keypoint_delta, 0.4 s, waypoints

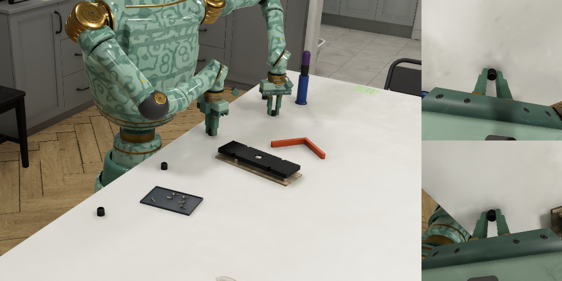R 40 835 1877, -1 100 0, 67 1 -74, 18. L 273 835 2079, 0 100 0, -98 0 -21, 19. Base. Camera 851, 2 42 91, 100 -5 0

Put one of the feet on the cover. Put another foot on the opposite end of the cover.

R500496500511500485487500512 L500495500518500503481500495 B500500500
